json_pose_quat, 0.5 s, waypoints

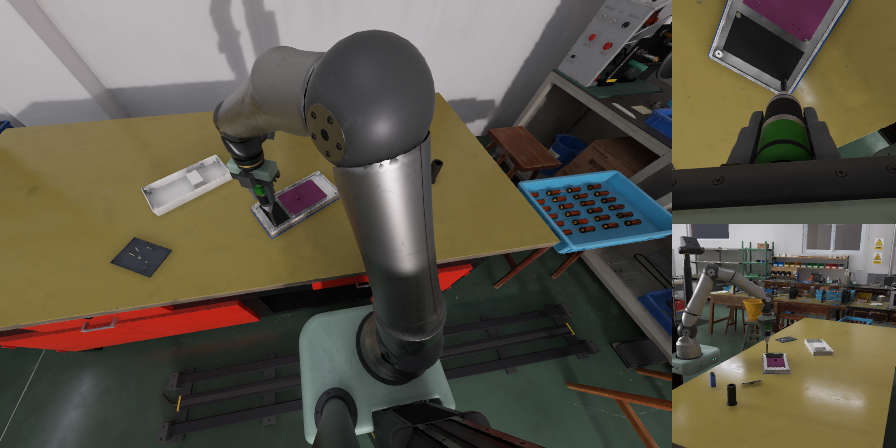R 440 271 164, -1 1 -100, -44 -90 -1, 37. Base. Camera 2 139 643, 55 -9 -83, -16 -99 0
{"arm": {"position": [0.440, 0.271, 0.164], "rotation": [0.005, -0.974, 0.228, 0.008], "gripper": 0.037}, "base": [0.000, 0.000, 0.000]}

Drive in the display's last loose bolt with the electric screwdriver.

{"arm": {"position": [0.440, 0.271, 0.163], "gripper": 0.027}}
